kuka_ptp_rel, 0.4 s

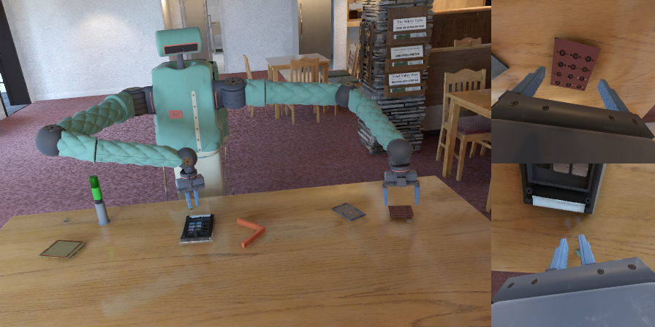R joints 91 27 -109 126 -101 74 -98, 529 29 47, 0 0 -100, 31 -95 0, 22. L joints 70 83 -82 80 86 -71 -19, 690 847 53, 11 5 -99, 30 95 8, 100. Torso joints 615. Base. Camera 2022 223 828, -92 2 -38, 6 100 -8

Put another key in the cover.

R: PTP_REL {A1 -0.05, A2 -0.24, A3 -0.50, A4 0.22, A5 -0.22, A6 -0.17, A7 -4.52}
L: PTP_REL {A1 -0.47, A2 -0.01, A3 0.50, A4 0.00, A5 -0.07, A6 -0.02, A7 0.01}
